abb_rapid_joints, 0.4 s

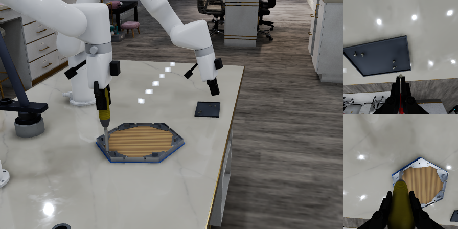R joints 41 -19 -4 142 -1 57 -149, 348 -112 193, 0 0 -100, -12 99 0, 34. L joints -2 22 -3 122 11 21 159, 621 381 74, 28 -3 -96, 10 99 0, 2. Camera 814 -1153 620, -22 89 -39, 97 23 -2
T_ROB_R: MoveAbsJ [41.0,-18.9,-3.8,142.0,-1.2,56.7,-148.8], vmax, fine, tool0;
T_ROB_R: g_MoveTo 34.0;
T_ROB_L: MoveAbsJ [-2.3,21.8,-3.0,121.8,11.5,20.6,159.0], vmax, fine, tool0;
T_ROB_L: g_MoveTo 1.9;

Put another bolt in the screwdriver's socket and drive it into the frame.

T_ROB_R: MoveAbsJ [41.0,-18.7,-3.8,142.1,-1.3,56.3,-148.8], vmax, fine, tool0;
T_ROB_R: g_MoveTo 0.3;
T_ROB_L: MoveAbsJ [-14.2,16.1,8.4,124.9,17.8,27.6,117.4], vmax, fine, tool0;
T_ROB_L: g_MoveTo 0.0;
